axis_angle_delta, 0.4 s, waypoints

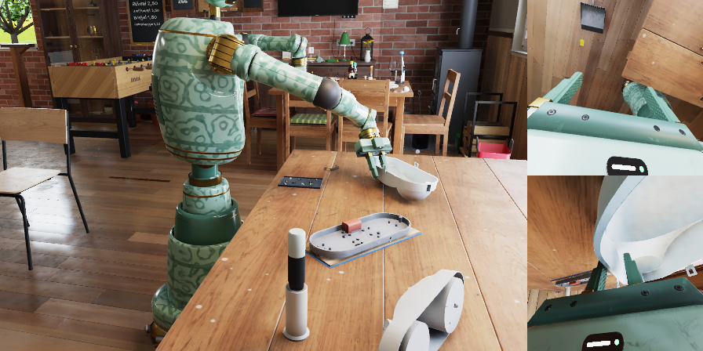R 533 -362 61, -1 -64 -77, 100 3 -4, 30. L 488 249 246, 15 0 -99, -37 -93 -5, 110. Base. Camera -212 -1621 542, 25 91 -32, 96 -27 -2

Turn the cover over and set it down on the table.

right position: 0.0 0.0 0.0; gripper: 0.6
